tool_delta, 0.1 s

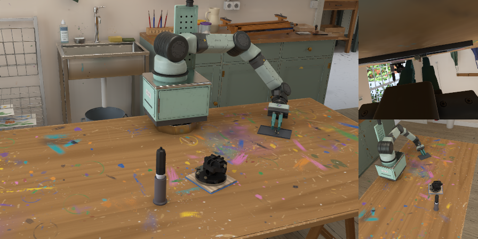R 475 746 1712, -24 48 -84, 96 0 -27, 18. Camera 775, 1 39 92, 100 -4 0

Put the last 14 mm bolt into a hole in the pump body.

R505501503500500500500
